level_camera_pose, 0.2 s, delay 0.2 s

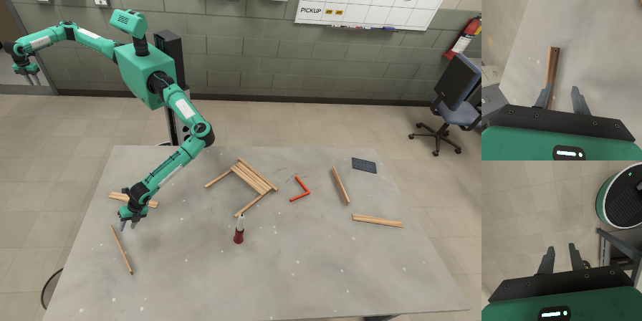R -1177 874 1370, 0 100 0, 100 0 9, 29. L -432 1063 554, -40 87 -29, 70 49 51, 40. Base. Camera 1127, 6 73 68, 100 -8 0
R206719593500600500600500509029 L392766388460587471570549551040 B500500500

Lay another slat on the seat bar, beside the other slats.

R206719592 L385767380486598489579517558040
